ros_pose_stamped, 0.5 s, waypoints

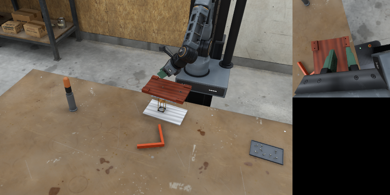R 339 -145 228, -9 -65 -76, -99 10 3, 27. Base. Camera 1387 123 979, -72 -24 -65, -32 95 0
pose: {position: {x: 0.3387, y: -0.1452, z: 0.2276}, orientation: {x: 0.632, y: -0.693, z: 0.222, w: 0.267}}
gripper: {position: 0.0270}
base: {forward: 0.0000, left: 0.0000, turn_left: 0.000}

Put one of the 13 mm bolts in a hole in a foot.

pose: {position: {x: 0.4202, y: 0.0310, z: 0.2176}, orientation: {x: 0.709, y: -0.670, z: 0.118, w: 0.186}}
gripper: {position: 0.0140}
base: {forward: 0.0001, left: 0.0000, turn_left: 0.000}
